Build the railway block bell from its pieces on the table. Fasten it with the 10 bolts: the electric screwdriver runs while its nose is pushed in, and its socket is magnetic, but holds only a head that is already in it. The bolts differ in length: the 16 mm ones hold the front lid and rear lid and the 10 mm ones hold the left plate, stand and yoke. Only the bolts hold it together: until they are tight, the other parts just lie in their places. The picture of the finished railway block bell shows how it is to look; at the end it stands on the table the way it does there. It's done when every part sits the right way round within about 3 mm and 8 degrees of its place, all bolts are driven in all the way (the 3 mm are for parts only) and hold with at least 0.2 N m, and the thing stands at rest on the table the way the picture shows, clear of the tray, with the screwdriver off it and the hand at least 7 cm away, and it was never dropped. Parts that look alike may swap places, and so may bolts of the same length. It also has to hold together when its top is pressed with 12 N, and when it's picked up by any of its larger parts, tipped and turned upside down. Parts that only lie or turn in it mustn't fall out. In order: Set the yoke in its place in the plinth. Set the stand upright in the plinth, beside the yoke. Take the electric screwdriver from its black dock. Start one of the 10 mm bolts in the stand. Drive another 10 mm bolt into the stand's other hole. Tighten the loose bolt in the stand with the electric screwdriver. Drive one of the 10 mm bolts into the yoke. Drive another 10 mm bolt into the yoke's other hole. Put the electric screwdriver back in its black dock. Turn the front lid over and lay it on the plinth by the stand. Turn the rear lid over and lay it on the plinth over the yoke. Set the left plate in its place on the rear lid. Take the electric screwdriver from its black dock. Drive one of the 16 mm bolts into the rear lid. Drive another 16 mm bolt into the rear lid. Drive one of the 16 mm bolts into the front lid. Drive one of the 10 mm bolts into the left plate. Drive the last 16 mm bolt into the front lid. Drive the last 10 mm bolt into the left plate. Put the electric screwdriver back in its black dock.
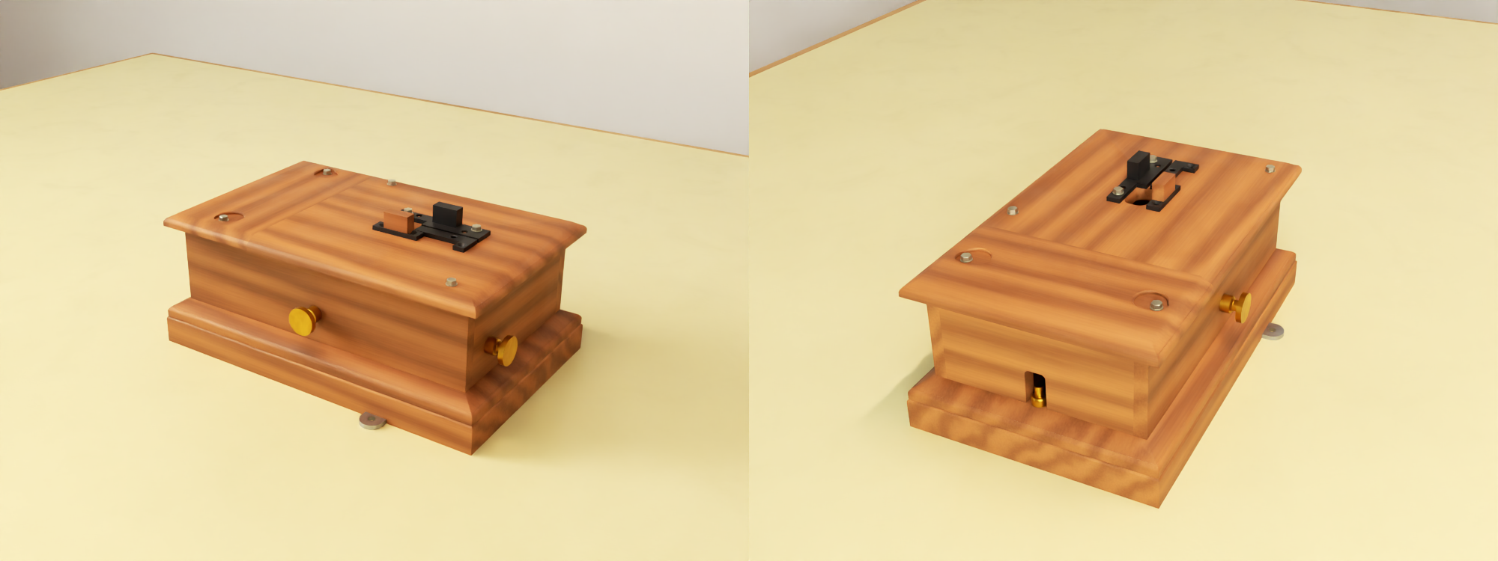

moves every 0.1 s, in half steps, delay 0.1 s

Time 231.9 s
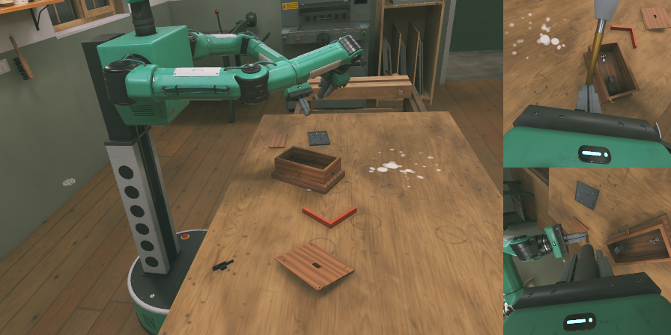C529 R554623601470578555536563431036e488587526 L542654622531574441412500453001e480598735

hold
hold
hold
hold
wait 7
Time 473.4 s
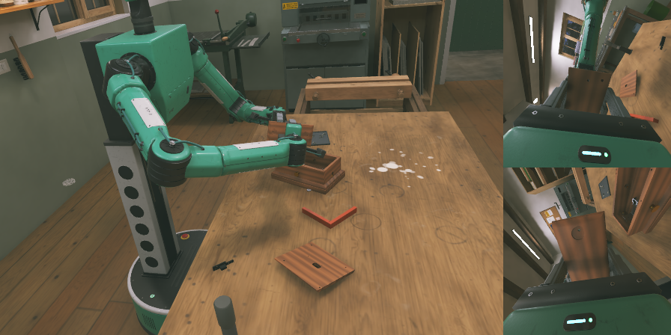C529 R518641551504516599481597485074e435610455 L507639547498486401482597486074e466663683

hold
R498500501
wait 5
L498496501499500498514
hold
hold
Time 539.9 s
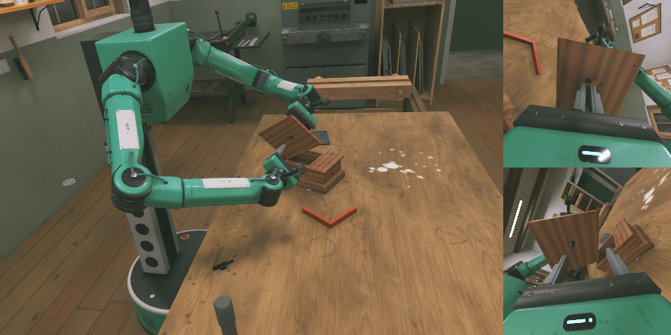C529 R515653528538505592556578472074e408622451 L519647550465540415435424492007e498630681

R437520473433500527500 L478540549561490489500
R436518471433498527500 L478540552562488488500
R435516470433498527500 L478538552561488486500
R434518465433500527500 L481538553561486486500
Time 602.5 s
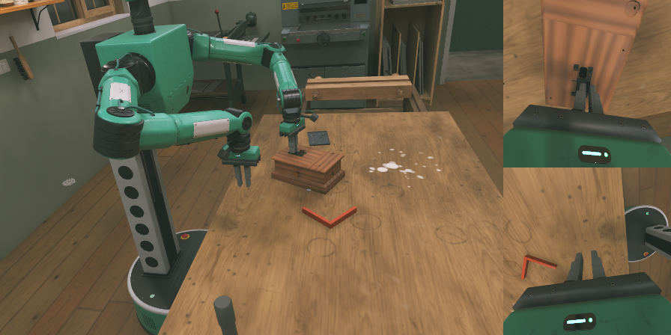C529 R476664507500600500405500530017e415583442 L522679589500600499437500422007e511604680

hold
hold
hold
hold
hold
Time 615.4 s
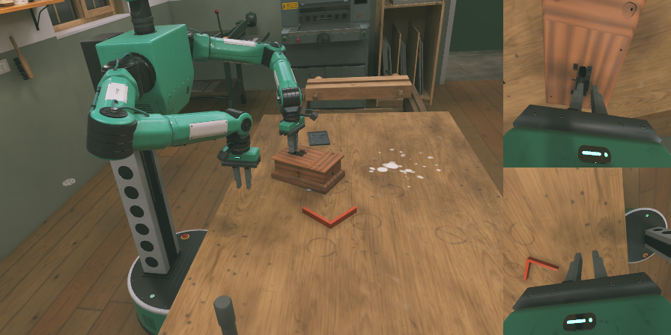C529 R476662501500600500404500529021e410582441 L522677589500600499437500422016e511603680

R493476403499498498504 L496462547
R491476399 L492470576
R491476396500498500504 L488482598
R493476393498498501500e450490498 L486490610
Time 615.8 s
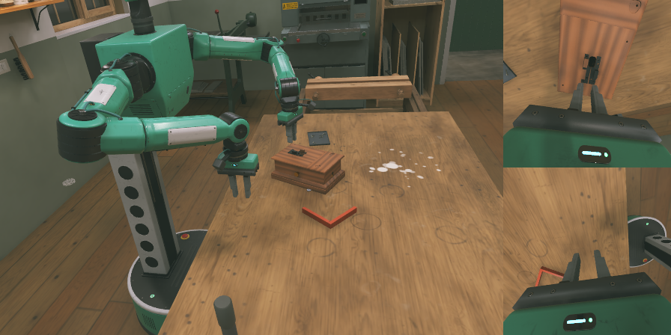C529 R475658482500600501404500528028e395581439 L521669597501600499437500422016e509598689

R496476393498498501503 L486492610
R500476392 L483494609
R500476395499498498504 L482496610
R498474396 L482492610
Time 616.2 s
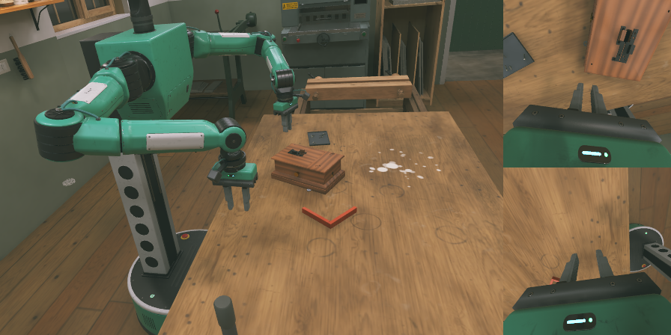C529 R474654462500600501404500527035e385580438 L519668617501600499437500422016e501595710

R493474395498498501503 L481492613
R491476396498498501500 L481492613
R489476393500498500504 L481492616
R489478390499498498500 L482488617
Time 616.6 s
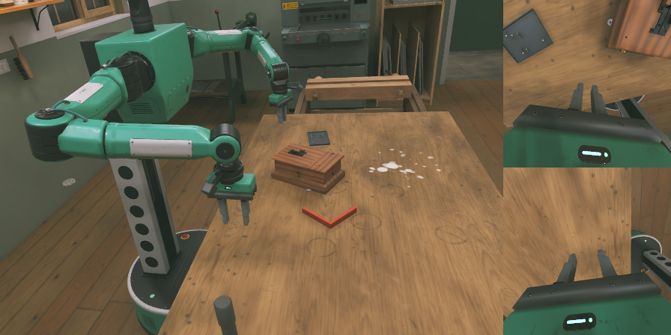C529 R473649437500600501403500525042e381579439 L515666642501600499437500422016e486592730

R491476389497498500504 L481486613503500500500
R492476391497498500500 L483488597
R493474393498498501503 L488494577
R492474394498498501500 L492496555
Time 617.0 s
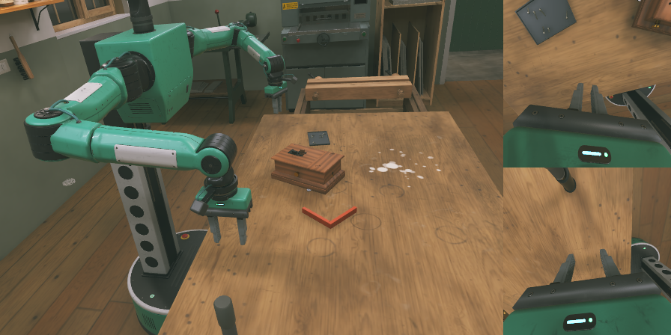C529 R471644414500600501403500524050e382579439 L512664665501600500437500422016e468587745

R492474398497498500504e536490499 L496496532
R491476396 L498498514
R492480398499498498503
R494488407
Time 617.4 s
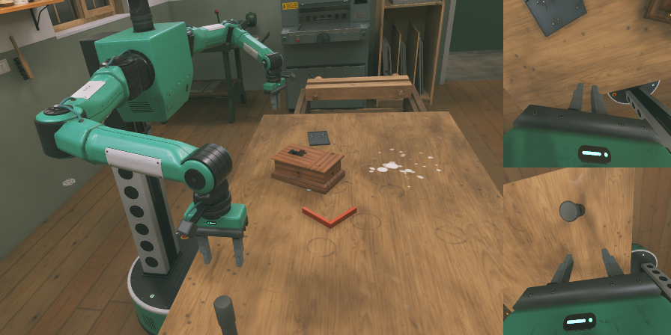C529 R470639391500600500403500522057e389578438 L511663673500600500437500422016e462585749

R498494423497498500500e565494506
R501506448 Le503504500
R501514470e542502505 L498498504
R499516488 Le500510500
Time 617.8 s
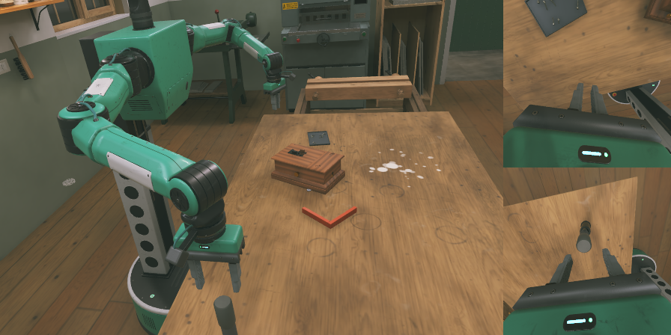C529 R469639375501600501402501521060e401578439 L511663673501600500437501422016e462584749

R502506499e516494501
R498508501 Le503512500
Re510492500
Le503512500
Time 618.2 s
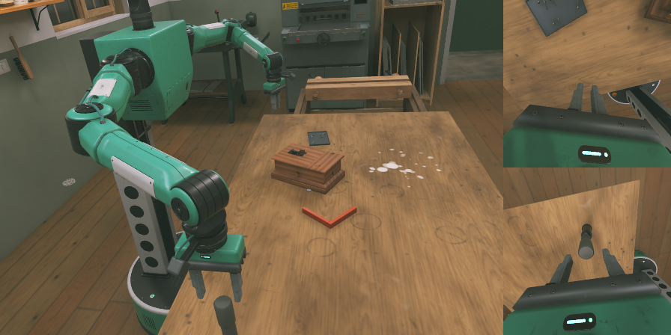C529 R469641373501600500402501521060e403579439 L511663673500600500437500422016e462584749

Re507490500
Le502510499
Re508492501
Le502508499
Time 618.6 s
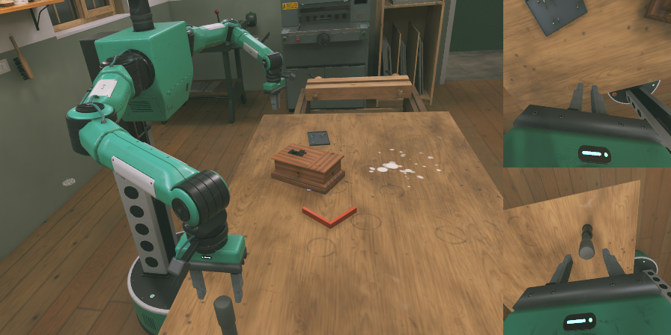C529 R470641373501600500402501521060e403579439 L511663673501600500437500422016e462584749

Re507494500
Le502512499
Re507494500
hold
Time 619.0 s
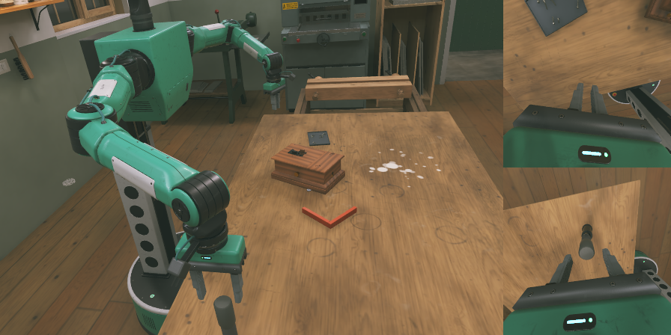C529 R469642373501600500402501521060e403579439 L511663673500600500437500422016e462584749

hold
hold
hold
hold
R498496504
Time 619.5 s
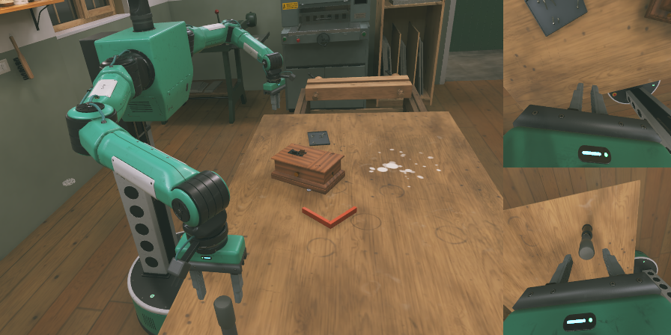C529 R469642373501600500402501521060e403578439 L511663673500600500437500422016e462584749

hold
hold
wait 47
R500504503
R501512502500500497503
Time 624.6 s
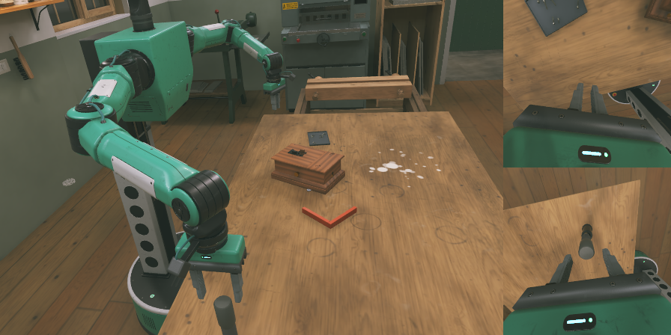C529 R469642373501600500402501521060e403578439 L511663673500600500437500422016e462584749

R501528502
R503540500500500497490
R504552502500500497500
R504558502500500497495
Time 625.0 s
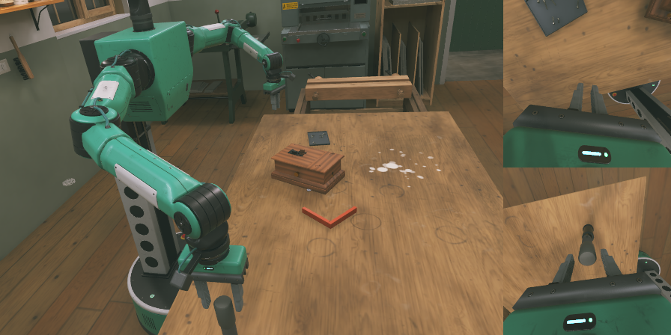C529 R470649373503600500402502521053e404580440 L511663673500600500437500422016e462584749

R501558502
R500554503
R498542504
R496530505
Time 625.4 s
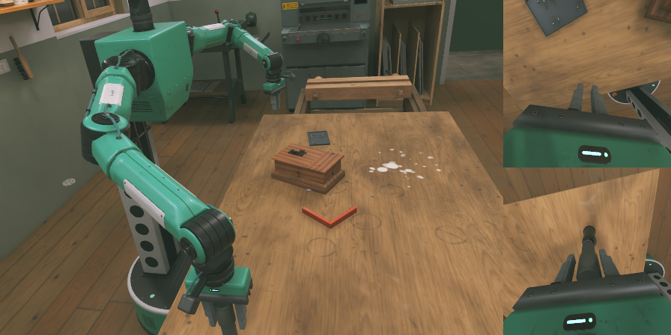C529 R471661373503600501402503521048e408585440 L511663673500600500437500422016e462584749

R498516504
R500508503
hold
hold
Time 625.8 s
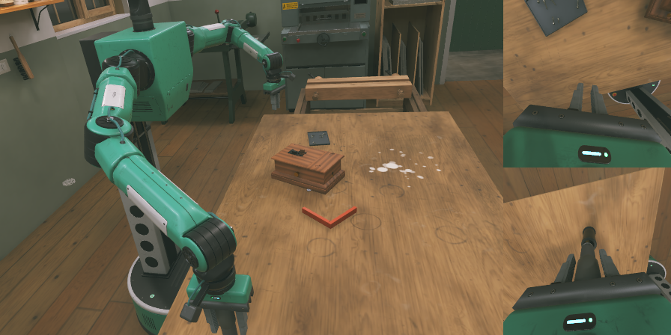C529 R471665373503600501402503521048e409587441 L511663673500600500437500422016e462584749

hold
R498496504500500500460
R497496502500500500460
R498498501500500500460
R500498503500500500490
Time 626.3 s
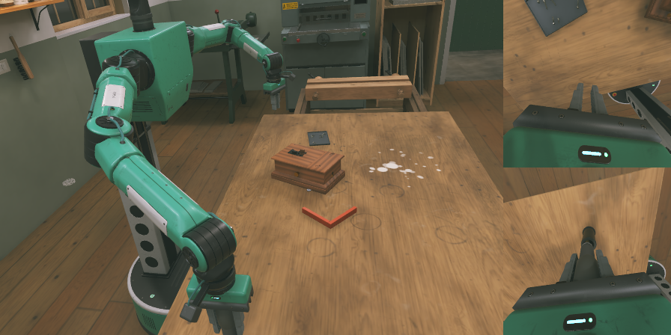C529 R471665373503600501402503521036e409587441 L511663673500600500437500422016e462584749

R500498503499500498490
R500498503499500498490
hold
hold
hold
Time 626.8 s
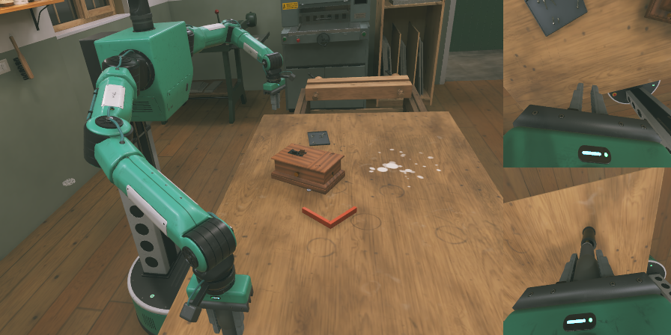C529 R470665373503600501402503521036e408587441 L511663673500600500437500422016e462584749

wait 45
R498496501 L501500502
R498494501 L508506501500498500500
R497488500 L521512502500494500503
R497474500 L538524505500490500500
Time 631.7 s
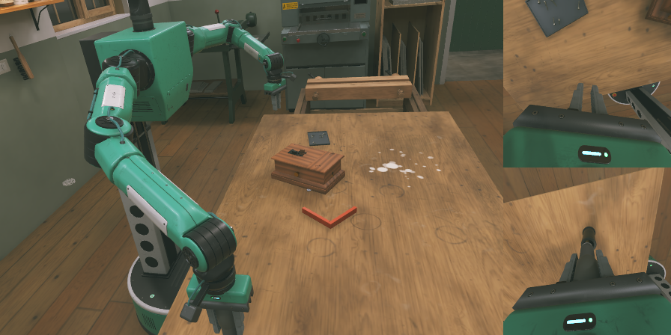C529 R470665373503600501402503521036e409587441 L512664673500600500438500422018e462585749

R497458500 L553534509499488498494
R495440503 L567544509499486498500
R493426505 L579550508500482500496
R492412503 L587554510500480500500
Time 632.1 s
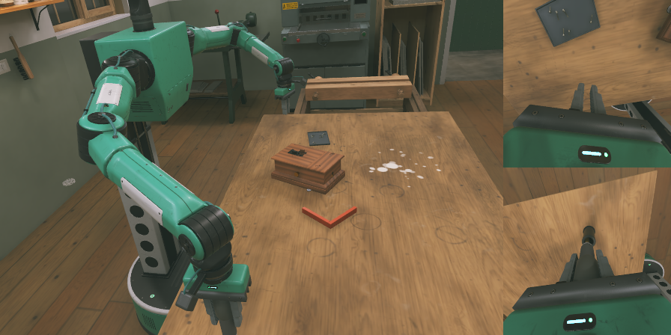C529 R470656373503600500402503521036e406584440 L524672674500600500446500416011e468588745

R494406502 L590552513499480498500
R496400505500498500500 L588554514499480498500e551524455
R499402513500496500500 L586556515500480497500
R511414526503492500500 L584556512500480497500
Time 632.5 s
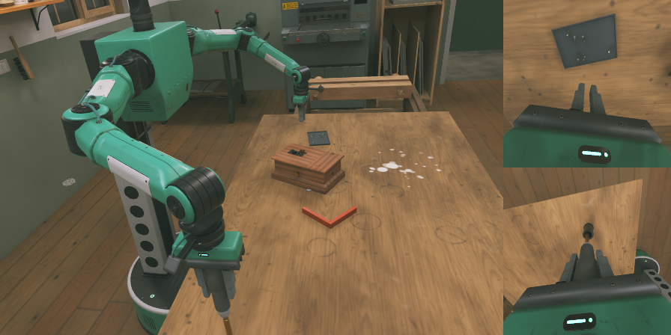C529 R469637373504600500402504520036e401578439 L543684676499600500458500409011e478593737

R521430544504488502500 L580556510499482498503
R530450567505480504500 L568552506499484498500
R535464585507474503500 L551548503502488499495
R538474596508470501500 L531540503500492497500
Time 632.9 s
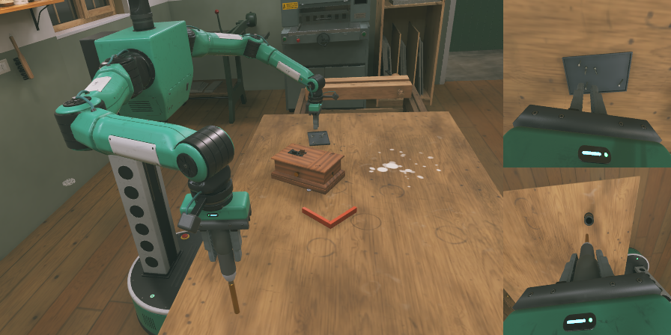C529 R475625383502600503400501509036e400574439 L558696678499600500470500405014e487600726

R540476603508468501500 L516532501
R541480608509468503500 L502524503
R542482612511468502500e519492503 L500514503
R539486615511468502500 L499506506
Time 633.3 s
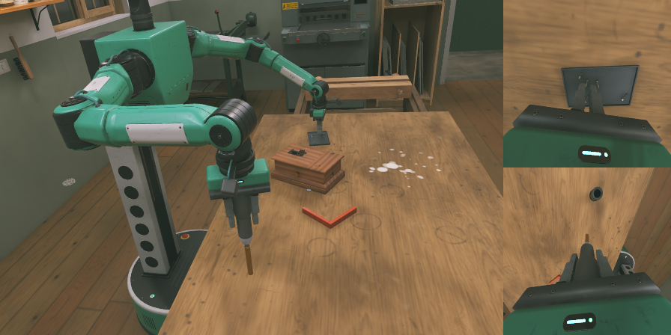C529 R483621404498600509401500487036e399574439 L562702678500600500472500404009e490604721

R535484612510468500500
R535484610510468500500
R540482606512466499500
R544480608512466499500
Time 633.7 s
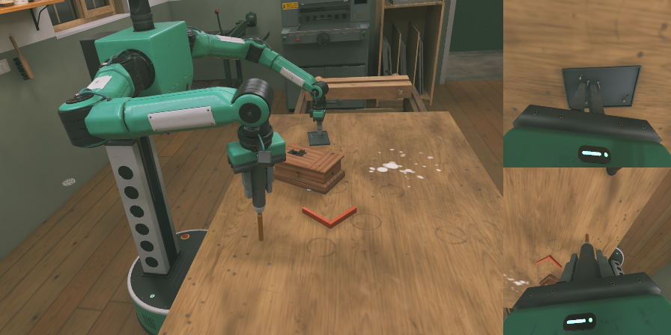C529 R491618426495599515407501464036e402573439 L562702678501600500472500404009e490605721

R543480611512468499500e550490509
R542482612512470499500
R540484613513468498500
R537484609513468498500
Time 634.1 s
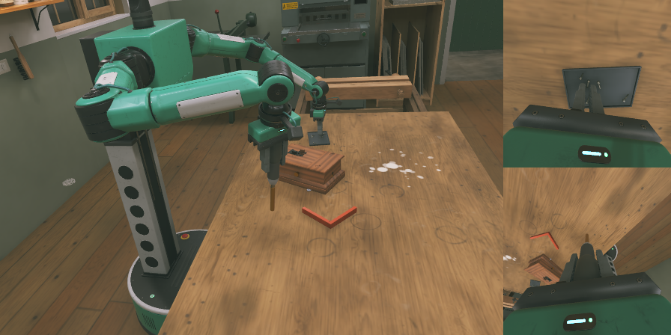C529 R500615449491597521417505444036e411572441 L562702678500600500472500404009e490604721

R537480606512468496500e559492518
R538478603512470496500
R539476605514470495500
R539476605514468495500
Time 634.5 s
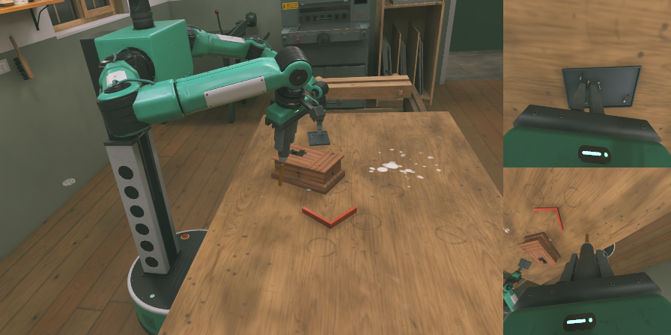C529 R509612470488595528432512427036e421571444 L562702678500600500472500404009e490604721

R538480603514468495500
R539480605514470495500e570494534
R539480605513470494500
R538478603514470492500
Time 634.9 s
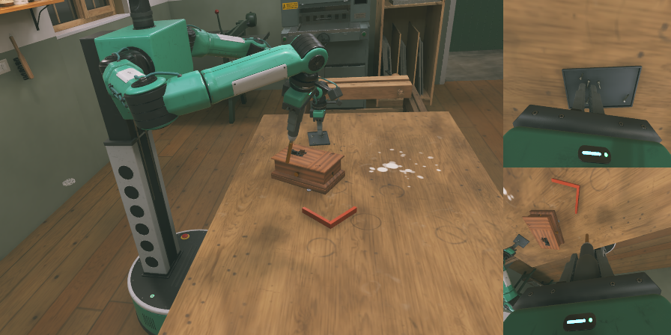C529 R518608492484593533451522416036e435570449 L562702678500600500472500404009e490604721

R537476601514472492500
R539478602514472492500
R540484606516470491500
R541486611516470491500e572502562
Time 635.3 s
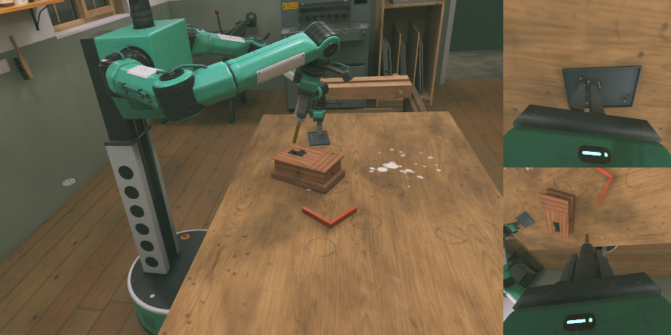C529 R526604513481590539471533410036e448570458 L562702678500600500472500404009e490604721

R539484612516472491500
R537478613516472491500
R538476610516472491500
R537478606516472489500
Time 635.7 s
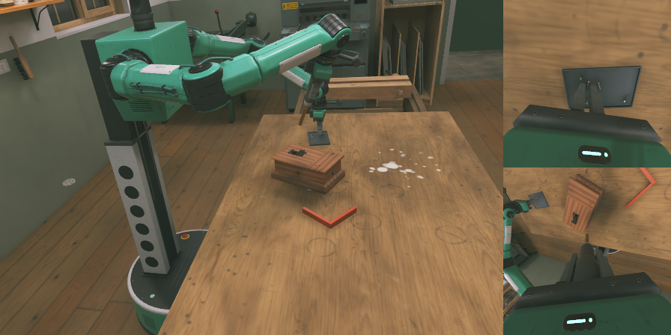C529 R534602534478587544490543410035e463571471 L562702678501600500472500404009e490604722

R537478601516472489500
R538480600516474489500
R538482600516474489500
R537484601518474487500
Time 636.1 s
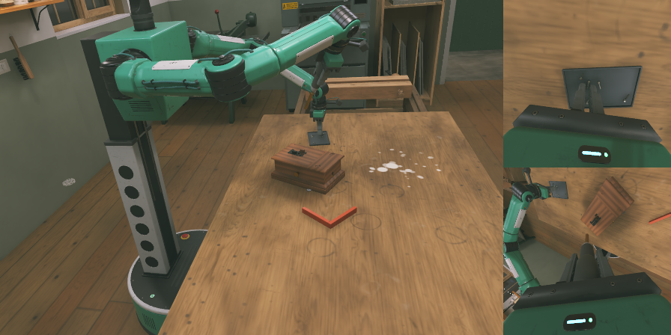C529 R544598558474583549513554417035e475571487 L562703678500600500472500404009e490604721

R535482600518474487500
R532484588515478490500
R527486574513482491500
R518490551510488493500
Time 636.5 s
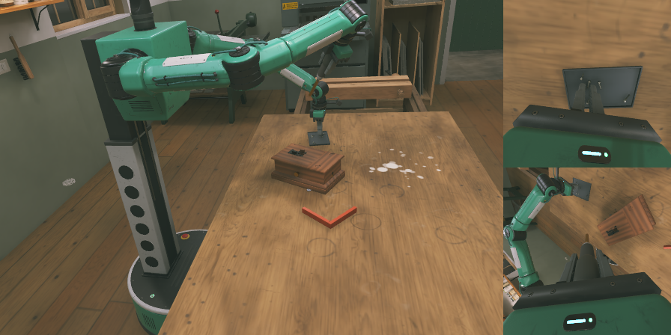C529 R552595578471579554532561427036e484571507 L562703678500600500472500404009e490604721

R509492530507494495500
R501492509503498498500
R497494500
hold
